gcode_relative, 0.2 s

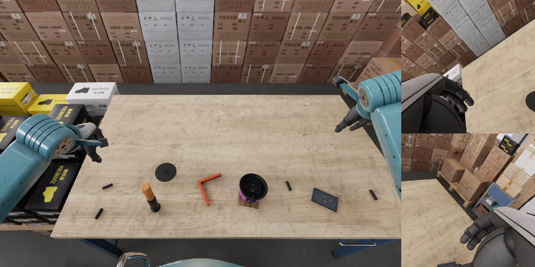R 481 -434 516, 16 10 -98, 35 -94 -4, 34, tips 15 22 125, 24 71 126, 6 71 125. L 429 308 465, -1 -1 -100, -96 -29 1, 48, tips 15 -17 124, 24 -80 125, 6 -80 125. Base. Head 0 50. Camera 88 0 952, 64 0 -77, 0 -100 0

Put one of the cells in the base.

T1 G91 G1 X9.4 Y-1.5 Z13.8 A-1.4 B-2.6 C-6.7 S21.6
T1 M100 (thumb) 0.4 10.5 -2.5
T1 M100 (index) -0.5 -5.4 -1.5
T1 M100 (middle) 0.0 -5.5 -2.0
T2 G91 G1 X16.1 Y37.2 Z14.8 A0.4 B-0.2 C1.8 S5.1
T2 M100 (thumb) 1.6 -20.9 -6.5
T2 M100 (index) -0.6 12.3 -1.8
T2 M100 (middle) 0.0 12.1 -2.6
